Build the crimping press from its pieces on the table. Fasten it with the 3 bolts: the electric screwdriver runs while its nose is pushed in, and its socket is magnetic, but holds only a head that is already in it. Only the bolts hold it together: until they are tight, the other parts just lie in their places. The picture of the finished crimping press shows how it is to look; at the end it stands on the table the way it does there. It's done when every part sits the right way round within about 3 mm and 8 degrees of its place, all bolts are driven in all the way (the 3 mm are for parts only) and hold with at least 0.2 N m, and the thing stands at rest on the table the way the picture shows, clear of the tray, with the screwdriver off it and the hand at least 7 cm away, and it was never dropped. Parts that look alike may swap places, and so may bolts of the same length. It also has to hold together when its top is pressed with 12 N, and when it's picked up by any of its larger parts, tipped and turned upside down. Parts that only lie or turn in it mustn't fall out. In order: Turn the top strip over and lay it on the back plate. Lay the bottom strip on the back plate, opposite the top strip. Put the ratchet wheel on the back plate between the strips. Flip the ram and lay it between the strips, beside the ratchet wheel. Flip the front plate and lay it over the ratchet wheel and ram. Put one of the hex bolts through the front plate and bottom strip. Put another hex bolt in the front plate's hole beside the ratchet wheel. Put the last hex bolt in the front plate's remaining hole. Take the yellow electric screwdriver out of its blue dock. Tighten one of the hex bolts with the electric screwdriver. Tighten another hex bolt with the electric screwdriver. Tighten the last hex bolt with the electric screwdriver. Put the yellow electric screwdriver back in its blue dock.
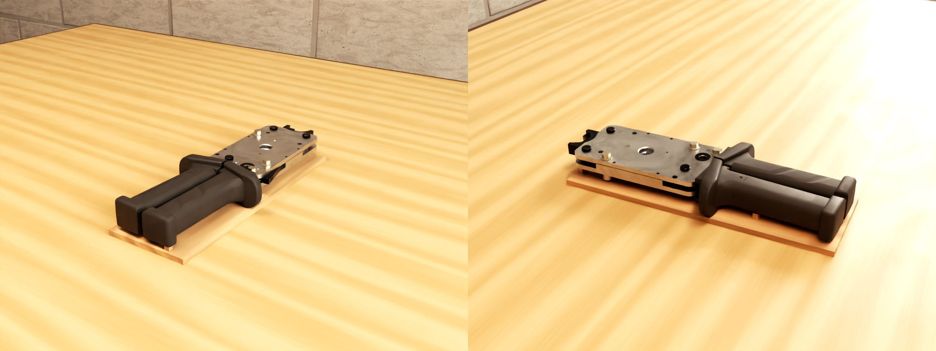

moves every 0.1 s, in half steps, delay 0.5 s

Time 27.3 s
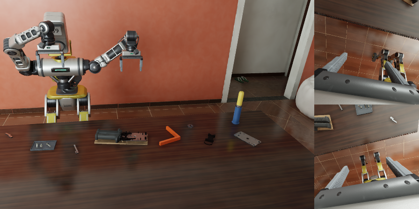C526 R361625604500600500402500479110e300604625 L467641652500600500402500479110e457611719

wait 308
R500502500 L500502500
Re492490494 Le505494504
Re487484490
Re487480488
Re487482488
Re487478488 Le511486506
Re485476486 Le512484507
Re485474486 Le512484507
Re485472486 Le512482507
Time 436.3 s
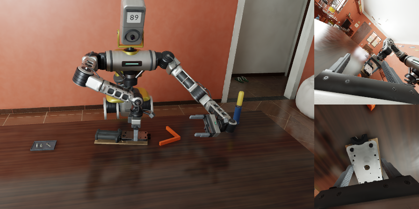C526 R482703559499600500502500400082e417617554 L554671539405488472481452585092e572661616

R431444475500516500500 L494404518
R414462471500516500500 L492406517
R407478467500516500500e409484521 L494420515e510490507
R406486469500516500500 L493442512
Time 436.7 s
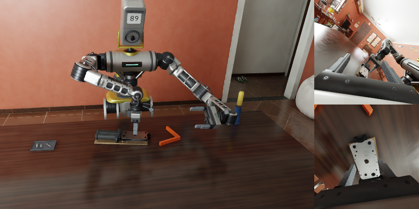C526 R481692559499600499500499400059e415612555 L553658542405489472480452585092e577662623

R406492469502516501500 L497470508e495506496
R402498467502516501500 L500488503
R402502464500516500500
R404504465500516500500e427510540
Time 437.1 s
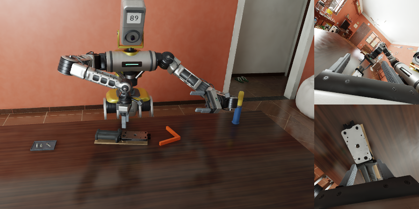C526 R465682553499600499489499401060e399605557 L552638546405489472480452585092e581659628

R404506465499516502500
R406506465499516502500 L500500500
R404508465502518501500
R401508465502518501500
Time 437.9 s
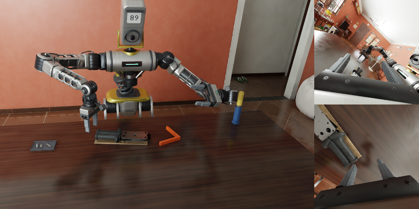C526 R424681539500600500465500406060e365608573 L551632547405488472481451585092e581659628

R406500469500516500500
R406496469500516500500
R418494473500514500500e489500514
R436494479499510502500
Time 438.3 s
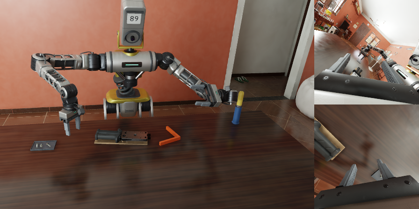C526 R403683532500600500454500411060e355611582 L551632547405488472481451585092e581659628

R461496488499506502500
R484498495
hold
hold
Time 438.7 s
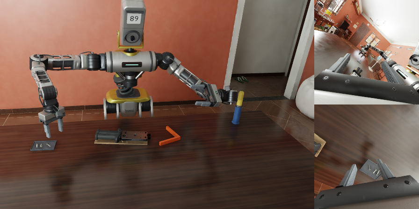C526 R383683525500600501444500417060e351615588 L551632547405488472481452585092e581659628

hold
hold
hold
hold
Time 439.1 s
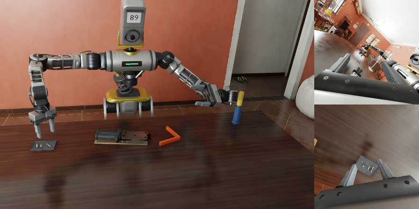C526 R376682523500600500441500419060e350614589 L551632547405488472481452585092e581658628

hold
B496500500
B484500499
R498500503 L497498500 B471500497
R494498508500502500500 L495496504 B465500497
L496498499500502500500 B472500498
R501500498500500500500 L501502498
R505502494 L505504496500500500500
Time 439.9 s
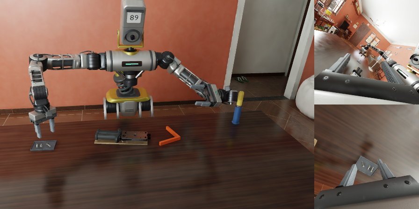C526 R376682523500600500441500419060e350614589 L551632548405488472481451585092e581658629

hold
R501500498 L502500501
hold
hold
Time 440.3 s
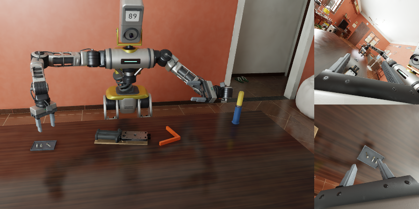C526 R371682537500600500440500420060e346614603 L547631560404488473482452586092e578658640

hold
hold
hold
hold
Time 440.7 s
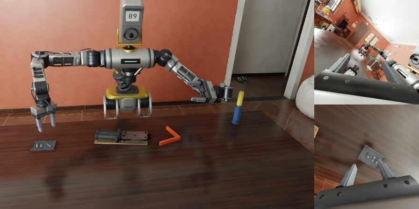C526 R372682536500600500440500420060e346614602 L548632559404488473482452586092e578658640

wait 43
R500502500500500500496
R500514500
R501530498
R500552497
R500564497
R501558498
R501542498
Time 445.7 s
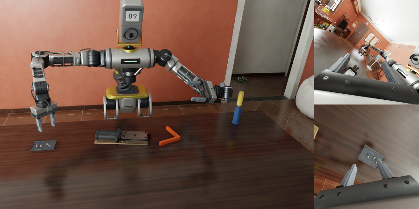C526 R372682536500600500440500420055e347614602 L548632559404488473482452586092e578658640

R500522500498500499500
hold
hold
hold
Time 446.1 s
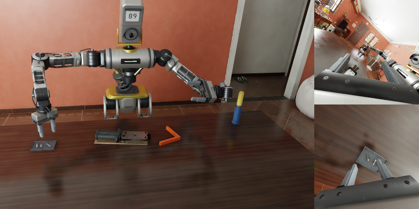C526 R372692536500600501440500420056e348617600 L548632559404488473482452586092e578658640

hold
hold
hold
hold
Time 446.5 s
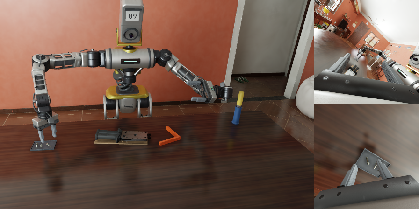C526 R372698536500600500440500420056e348618599 L548632559404488473482452586092e578658640

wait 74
R500502500500500500460
R500514500500498500500
R501530498500496500500
R500540497500496500500
R500542497500496500500
R498536499e510504487
R498526499500498500500
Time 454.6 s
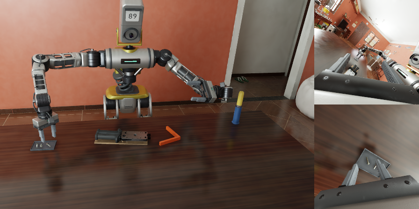C526 R372697536500600500440500420035e348618599 L548632559404488473482452586092e578658640

R498514499
hold
R499502502500500500484
hold
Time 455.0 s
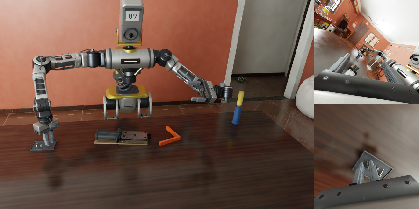C526 R372705535500600500442500418016e350620597 L548632559404488473482452586092e578658640

hold
hold
hold
hold
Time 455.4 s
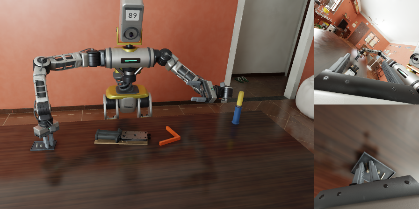C526 R372708535500600500443500418016e351620596 L548632560404488473482452586092e577658640

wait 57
R502500501 L496500499498500499460
R502486501 L477502498493496492460
R502466501501504498500 L454506498489494484460
R506450502505516496500 L432506501485492476470
R512444504510528493500 L417504500482490471500
R520442503513534492500 L413500499478490469500
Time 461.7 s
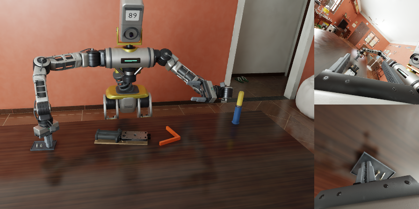C526 R372708535500600500443500418004e351620596 L548632560404488473482452586092e578658640

R526442505513536492500 L413498502478492469500
R535446506515536494500 L414498505480494467500
R541452508515536494500 L415496506480496467500e511484488
R546458509515534494500e512482487 L418494506481496468500
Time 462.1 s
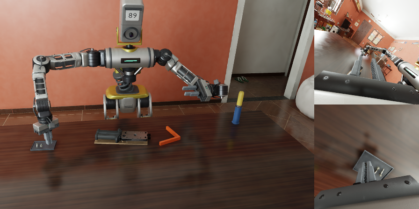C526 R372702536501600502439502421004e350619597 L539633559405496470474460588022e577659642

R550460510516534495500 L418492506482496467500
R554462508517534498500 L416490505481498466500
R554468508517534498500 L418494503481500466500
R554468508518534496500 L418496503482502467500
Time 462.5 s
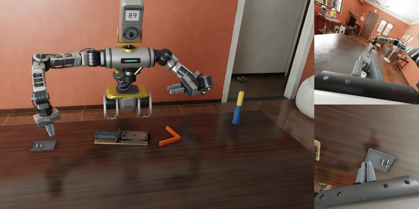C526 R378690537508599510421513440004e350616597 L520633560408513464462482591022e578659643

R553470510518534496500 L418496503484502465500
R557472508518534499500 L416496502484502465500
R558472509518534499500e523484480 L416498502484504465500
R558474509520534500500 L414500501486506465500
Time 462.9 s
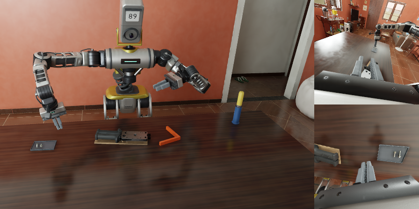C526 R388681539515597518409521464004e353613594 L502631561414530459458505591022e578654636

R557474508520532500500 L416502499486506465500
R558474509522532501500 L415506496486506465500
R559474512522532501500 L418512493489508464500
R559472512523530502500 L421522488489510464500
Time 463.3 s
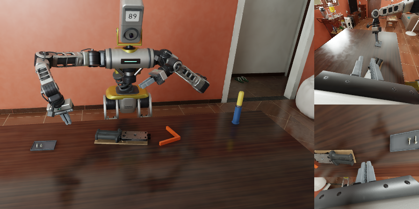C526 R400675541522594526404525491004e357611590 L484631561423546455463527589022e573647621

R560472510523530502500 L426532482489510464500
R560472510522530504500e528486483 L435542476491510466500
R557472510524530505500 L445548474492510467500
R557468510524530505500 L461544476495508476500
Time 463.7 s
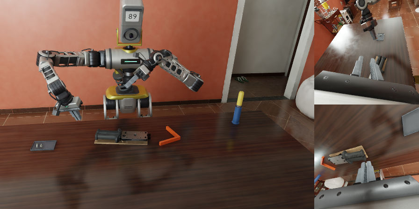C526 R413669542529590534405523519004e362608586 L466631561435560453477544587022e559638605

R556468512524528505500e521502486 L477532480498504489500
R552470511524526505500 L490516490500502497500
R544474508521522506500 L498506496
R525484504510512503500
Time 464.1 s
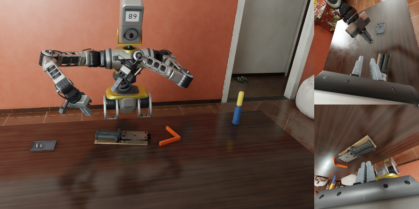C526 R426663545535584541411516543004e367606582 L450638557449572452496554584022e542629595

R509494502503504500500
hold
hold
hold
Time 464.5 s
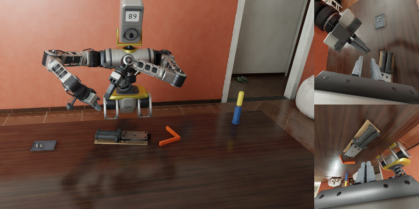C526 R437656547541578548422503562004e373606579 L444645553456576453506555583022e534628592

hold
hold
hold
hold
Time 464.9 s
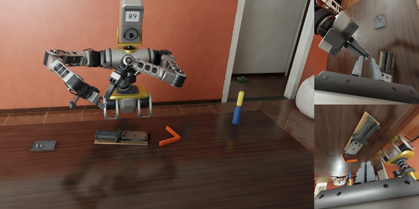C526 R441654548543576549425499567004e374605578 L444645553456576453506555583022e534628592

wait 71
L497506498498500499500
L495514494
L492518491498500499500
L491518488
L493514490
L496512492
L498508496
hold
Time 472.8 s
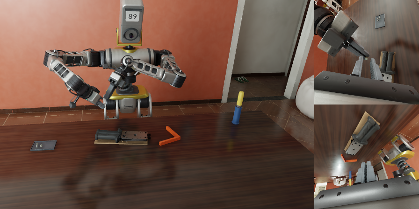C526 R441654548543576549425499567004e374605578 L443646552456576452506556583022e534629592

hold
L500500500500500500488
hold
hold
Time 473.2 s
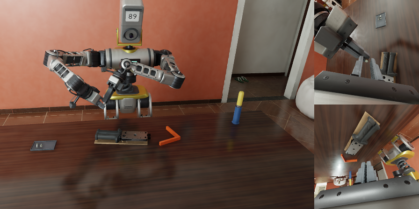C526 R441654548543576549425499567004e374605578 L442650550456576452506556583022e532630592

hold
hold
L498502499
L497504498
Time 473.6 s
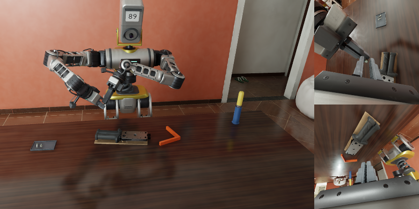C526 R441654548543576549425499567004e374605578 L442650550456576452506556583009e532631592

L497504498
L497504498
hold
L498502499499500502491
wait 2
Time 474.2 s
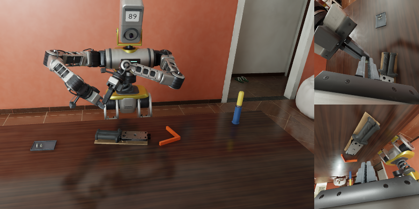C526 R440655548542576549425499567004e374605578 L441650550456576452506556583009e532631592

hold
hold
hold
hold
hold
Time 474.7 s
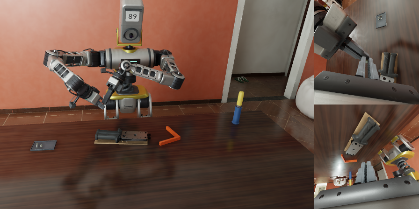C526 R440655548542576549426499567004e374605578 L441651550456575451506557582008e532631592

hold
hold
hold
hold
hold
R502498501500500500514
R502498501500500500512
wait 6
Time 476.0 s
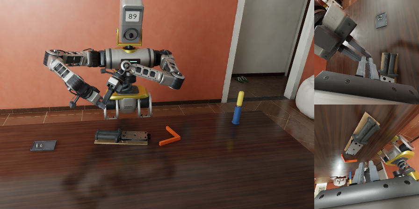C526 R440654548542576549426499567016e374605578 L441651549456575451506557582008e532631592

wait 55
R496494495 L505508504501502498500
R490484487 L514522515504502495500
R481470478498498499500 L531538526507504488500
R472460471493494500500 L551552536513508480500
R454458465486488499540 L570558540519510474500
R430466460480482500500 L584556541522512471500
R410480463476478502500e486486512 L591552536523514470500
R400496473476476502500 L593550533524514471500
R399512481476476502500 L594550531524514471500
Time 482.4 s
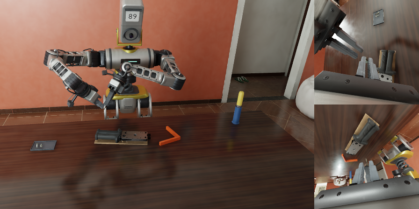C526 R438651545542576549425499566016e375604578 L444655552458578454510554584008e534633593

R400526483475476504500 L594552525523514472500
R402534487476474505500 L584558521525514474500
R403542492476474505500e460510527 L572570517525512474500
R404548495478474506500 L549570512521510478500
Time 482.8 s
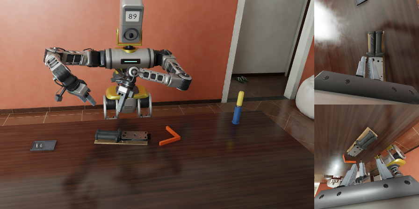C526 R424644537537583543418508557056e374602579 L461667561472591469527538589008e544634596

R407552497478474506500 L524558508514508485500
R411558498480474507500 L508536503506504492500
R414562498480474507500 L502516501502502497500
R420564497480472507500
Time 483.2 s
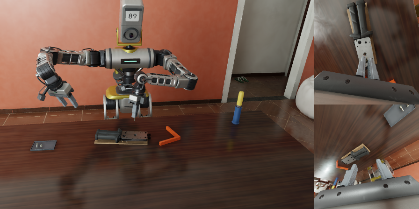C526 R403648534528590533409515539056e366604584 L480678566488599489542515590008e552635600

R424570498481472508500e472518527
R430574497483472510500
R436580499483472510500
R444584501482474511500
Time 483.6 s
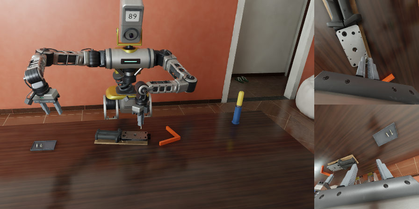C526 R383660533519595523403515518056e357608591 L487691568500600500548500588008e552638601

R457584500483474512500
R474576501487478510500
R487560500492486507500
R494536501495494504500
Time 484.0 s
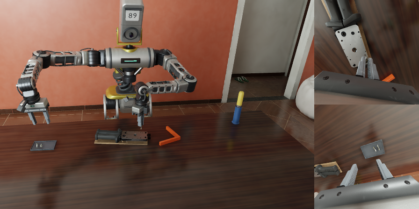C526 R367674532510599512401511495056e351612596 L487691568500600500548500588008e551638601

R498514499
R500502500
R500500500
R500500500
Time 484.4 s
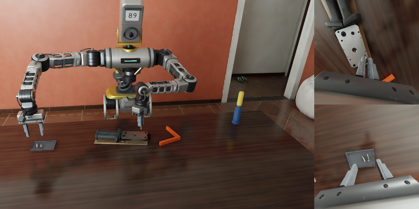C526 R357692532501600502403502476056e348618600 L487691568500600500548500588008e551638601

hold
hold
hold
hold
hold
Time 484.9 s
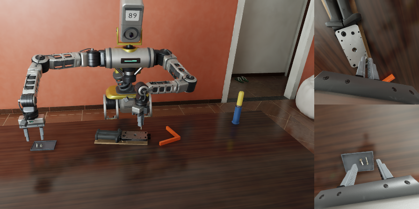C526 R357697532499600500404499473056e347619600 L487691568500600500548500588008e551638601

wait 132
L500502497
L498510496
L498516496
L497518498
L498514499
L500508500
L500504500
hold
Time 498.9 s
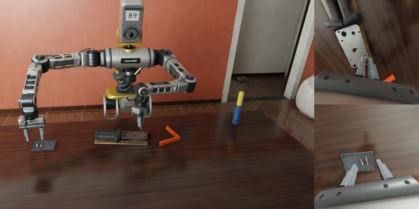C526 R357697532500600500404500473056e348619600 L487692568500600501548499588008e551639601

hold
hold
hold
hold
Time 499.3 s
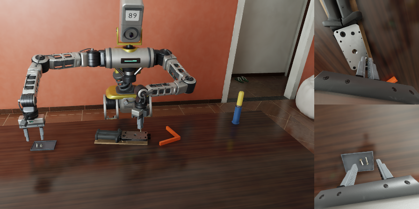C526 R357697532500600500404500473056e348619600 L487695567500600500548500588008e551640601

hold
hold
hold
L498500499
L498504499
L500506500
L500506500
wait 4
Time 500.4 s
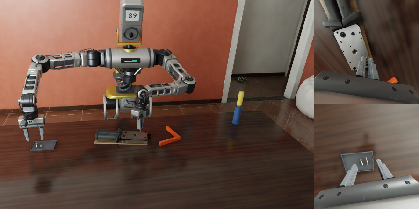C526 R357697532500600500404500473056e348619600 L487695567500600500548500588008e550640601

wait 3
L500502500
L500504500
L500508500
L500510500
L500510500
L498508499
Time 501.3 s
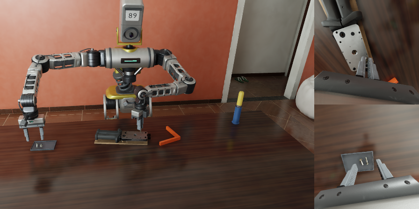C526 R357697532500600500404500473056e348619600 L487696567500600500548500588008e550641601

L500508500
L500510500
L500508500
hold
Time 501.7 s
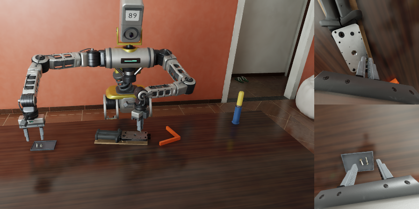C526 R357697532500600500404500473056e348619600 L487698567500600500548500588008e550641601

hold
hold
hold
hold
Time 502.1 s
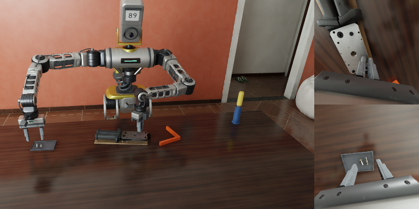C526 R357697532500600500404500473056e348619600 L487699567500600501548499588008e550642601

hold
hold
L498504499499500502515
L498504499499500502507
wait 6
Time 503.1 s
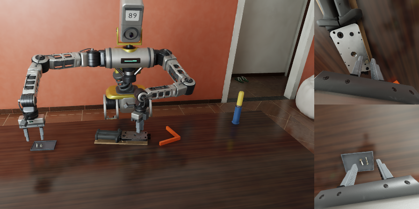C526 R357697532500600500404500473056e348619600 L486700567500600500548500588022e550642601

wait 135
R500502500500498500460 L500498500
R500516500500498500460 L500486500
R500532500500500500467 L500474500
R498538499 L500464500
R498534499 L500456500
R500520500e507500490 L500446500
R500508500 L500442500
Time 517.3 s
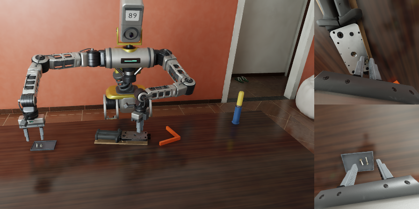C526 R357697532500600500404500473045e348619600 L486700567500600500548500588015e550642601

L500448500
L499466502
L498480499
hold
